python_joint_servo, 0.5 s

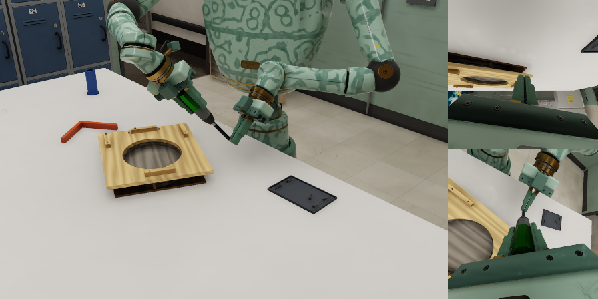R joints 73 17 -77 64 141 -105 68, 464 -25 960, -46 45 -77, -2 86 51, 30. L joints 28 33 -74 119 15 -78 68, 386 50 846, 65 -29 -71, 55 82 17, 2. Torso joints 379. Base. Camera 1433 482 1402, -81 -36 -46, -40 91 0
right.servo_j([1.272, 0.294, -1.343, 1.124, 2.461, -1.834, 1.187])
right.gripper.move(0.030)
left.servo_j([0.486, 0.570, -1.296, 2.069, 0.255, -1.364, 1.189])
left.gripper.move(0.002)
torso.move(0.379)
base.move(0.000, 0.000, 0.000)

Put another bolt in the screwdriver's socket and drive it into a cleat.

right.servo_j([1.263, 0.291, -1.346, 1.130, 2.452, -1.825, 1.186])
right.gripper.move(0.016)
left.servo_j([0.486, 0.569, -1.295, 2.072, 0.248, -1.361, 1.190])
left.gripper.move(0.000)
